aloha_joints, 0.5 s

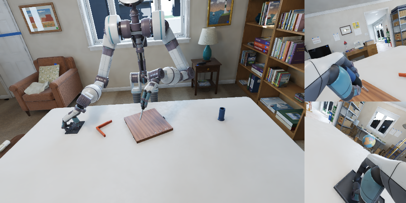R joints 8 23 1 99 -19 -82 74, 568 -514 3, 11 -11 -99, 33 -93 14, 0, tips 24 45 133, 27 73 136, 8 55 93. L joints 7 28 -27 129 2 -54 45, 544 60 179, 36 -34 -87, -92 3 -39, 21, tips 22 -36 153, 33 -79 154, 9 -76 154. Torso joints 562. Base. Camera 1546 199 760, -87 -7 -49, -4 100 -9
[0.124, 0.484, -0.469, 2.253, 0.029, -0.947, 0.785, 0.18, 0.022, -0.036, 0.153, 0.033, -0.079, 0.154, 0.009, -0.076, 0.154, 0.141, 0.402, 0.010, 1.728, -0.325, -1.424, 1.299, 0.00, 0.024, 0.045, 0.133, 0.027, 0.073, 0.136, 0.008, 0.055, 0.093, 0.562, 0.000, 0.000, 0.000]

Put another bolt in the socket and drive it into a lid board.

[0.126, 0.483, -0.470, 2.254, 0.029, -0.950, 0.784, 0.05, 0.026, -0.067, 0.142, 0.030, -0.058, 0.146, 0.009, -0.067, 0.150, 0.141, 0.400, 0.010, 1.721, -0.327, -1.416, 1.302, 0.00, 0.024, 0.049, 0.134, 0.027, 0.067, 0.136, 0.008, 0.054, 0.093, 0.562, 0.000, 0.000, 0.000]
